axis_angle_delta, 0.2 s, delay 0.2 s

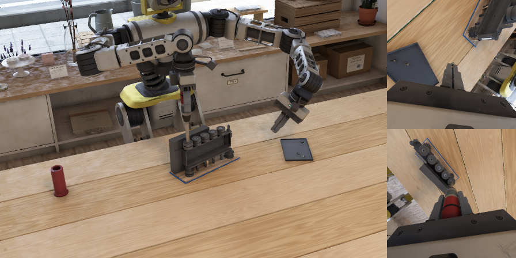R 461 -119 1021, 1 0 -100, 96 -28 1, 31. L 468 217 850, -28 -45 -85, -78 -40 47, 2. Base. Camera 1830 -756 1752, -79 38 -47, 45 89 -4

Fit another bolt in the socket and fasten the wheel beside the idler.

right position: 0.0 0.0 -0.7; rotation: 0.07 1.00 0.00 0.3; gripper: 2.1
left position: -3.4 -3.6 2.2; rotation: -0.70 -0.48 -0.53 39.2; gripper: 0.0
base: 0.0 0.0 0.0
